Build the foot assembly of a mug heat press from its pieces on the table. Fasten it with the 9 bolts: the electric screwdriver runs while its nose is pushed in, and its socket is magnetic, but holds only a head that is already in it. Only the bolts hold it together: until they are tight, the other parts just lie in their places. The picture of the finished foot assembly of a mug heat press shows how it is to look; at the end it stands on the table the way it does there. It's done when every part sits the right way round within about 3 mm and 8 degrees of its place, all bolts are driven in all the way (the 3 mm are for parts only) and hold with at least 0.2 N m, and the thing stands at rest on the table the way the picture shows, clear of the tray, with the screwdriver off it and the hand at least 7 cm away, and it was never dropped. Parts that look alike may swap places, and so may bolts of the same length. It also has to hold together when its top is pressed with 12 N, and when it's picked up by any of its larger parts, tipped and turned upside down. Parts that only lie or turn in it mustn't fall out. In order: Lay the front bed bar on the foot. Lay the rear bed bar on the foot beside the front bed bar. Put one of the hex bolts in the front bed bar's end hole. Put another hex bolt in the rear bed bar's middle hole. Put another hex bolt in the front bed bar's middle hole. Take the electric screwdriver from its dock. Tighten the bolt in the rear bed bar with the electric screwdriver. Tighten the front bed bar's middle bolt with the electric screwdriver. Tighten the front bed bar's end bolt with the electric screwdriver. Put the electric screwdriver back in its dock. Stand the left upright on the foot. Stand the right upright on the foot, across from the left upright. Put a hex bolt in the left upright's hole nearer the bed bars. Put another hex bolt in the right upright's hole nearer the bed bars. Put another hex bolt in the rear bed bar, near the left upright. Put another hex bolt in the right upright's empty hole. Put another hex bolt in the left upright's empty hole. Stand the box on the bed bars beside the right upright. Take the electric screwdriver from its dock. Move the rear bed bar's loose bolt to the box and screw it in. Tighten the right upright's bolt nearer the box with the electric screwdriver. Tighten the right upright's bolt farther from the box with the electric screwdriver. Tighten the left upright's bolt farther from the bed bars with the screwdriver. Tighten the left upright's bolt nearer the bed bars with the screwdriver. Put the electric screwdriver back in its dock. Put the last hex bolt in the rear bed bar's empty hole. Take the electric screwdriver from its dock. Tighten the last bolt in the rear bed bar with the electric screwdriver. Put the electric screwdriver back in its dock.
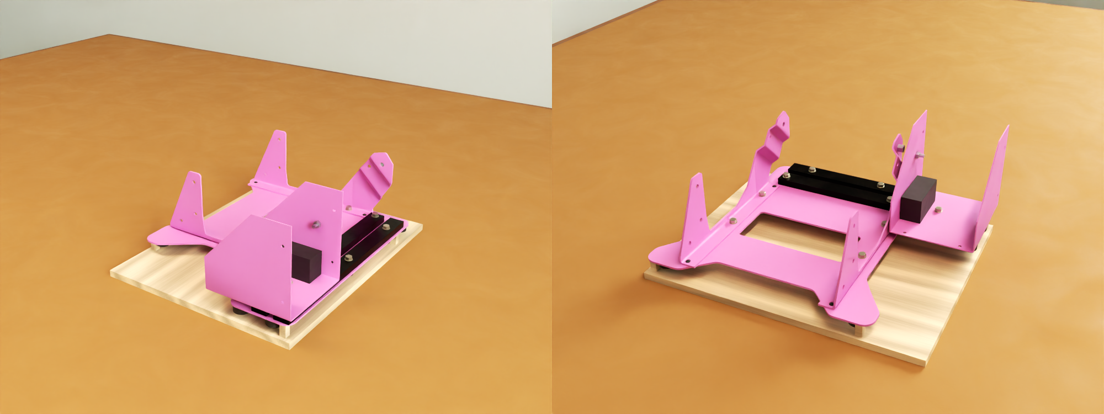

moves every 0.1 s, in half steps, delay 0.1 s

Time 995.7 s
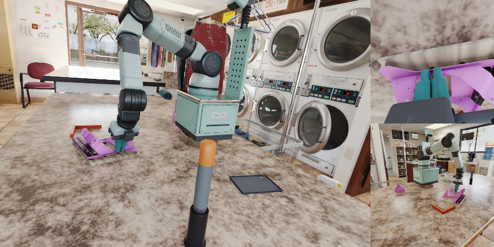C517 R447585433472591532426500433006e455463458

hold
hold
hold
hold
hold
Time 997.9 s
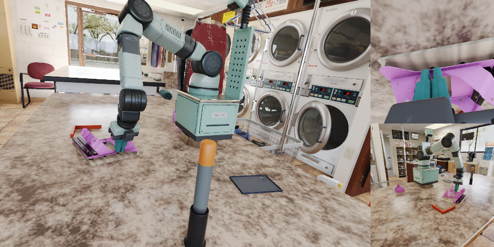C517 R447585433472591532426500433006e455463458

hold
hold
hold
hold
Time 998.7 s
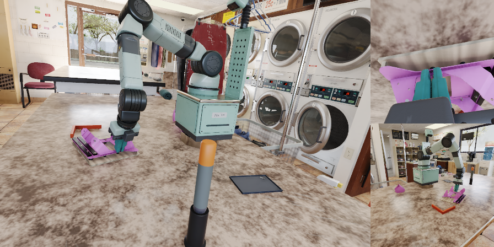C517 R447585433472591532426500433006e455463458

hold
hold
hold
hold
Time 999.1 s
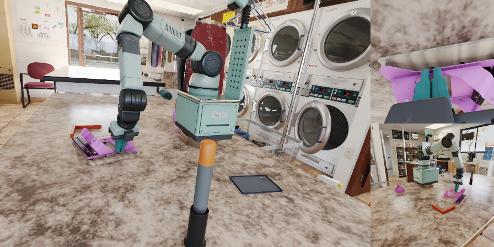C517 R447585433472591532426500433006e455463458

hold
hold
hold
R501502498
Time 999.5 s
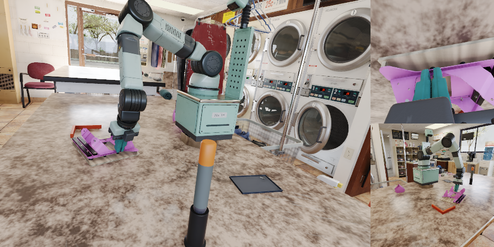C517 R447585433472591532426500433006e455463458

hold
R504500499
R502500501
hold
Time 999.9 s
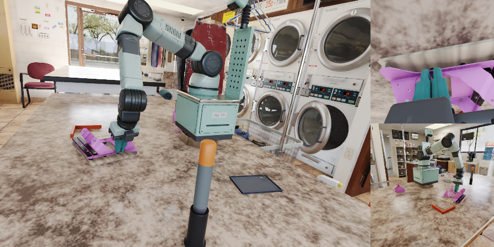C517 R448585433472591532426500433006e455463458

R500502502
R499500502
hold
R498500500
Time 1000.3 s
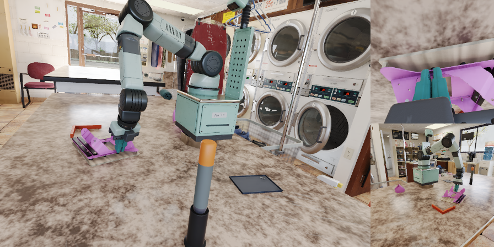C517 R448585433472591532426500433006e455463458

R500502498
hold
hold
hold
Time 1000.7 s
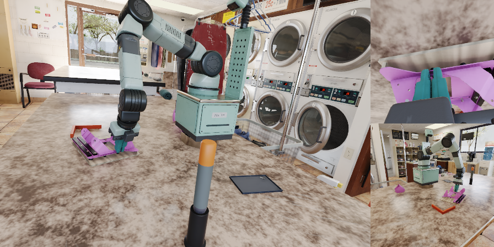C517 R448585433472591532426500433006e455464458

hold
hold
hold
hold
R500502500
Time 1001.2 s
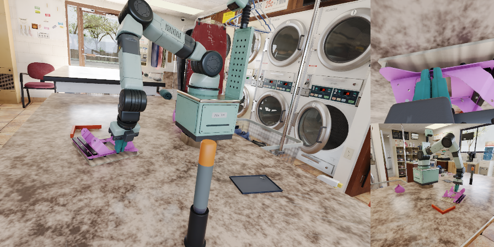C517 R448585433472591532426500433006e455464458

hold
hold
hold
hold
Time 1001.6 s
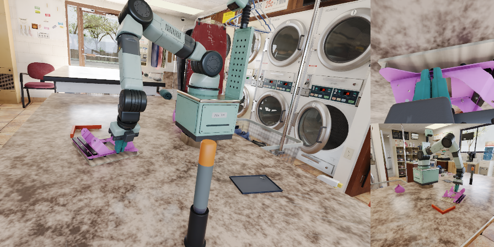C517 R448586433472591532426500433006e455464458

hold
hold
hold
R502502500
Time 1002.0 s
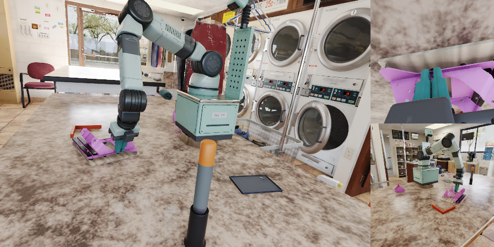C517 R448586433472591532426500433006e455464458

hold
R500500500500500500515
R500500500500500500505
hold
